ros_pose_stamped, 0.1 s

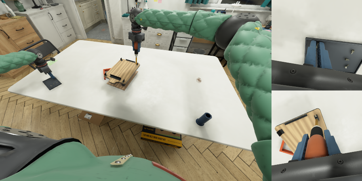R 854 199 226, -2 -1 -100, -35 -94 2, 34. L 592 892 17, -1 0 -100, -52 -85 0, 6. Camera 138 27 603, 63 15 -76, 24 -97 0
right_pose: {position: {x: 0.8541, y: 0.1985, z: 0.2258}, orientation: {x: 0.984, y: -0.180, z: -0.010, w: 0.007}}
right_gripper: {position: 0.0340}
left_pose: {position: {x: 0.5923, y: 0.8915, z: 0.0175}, orientation: {x: -0.962, y: 0.272, z: 0.004, w: 0.001}}
left_gripper: {position: 0.0061}

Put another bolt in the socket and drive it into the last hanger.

right_pose: {position: {x: 0.8540, y: 0.1985, z: 0.2268}, orientation: {x: 0.984, y: -0.180, z: -0.010, w: 0.006}}
right_gripper: {position: 0.0000}
left_pose: {position: {x: 0.5905, y: 0.8908, z: 0.0248}, orientation: {x: -0.962, y: 0.271, z: 0.004, w: 0.001}}
left_gripper: {position: 0.0000}
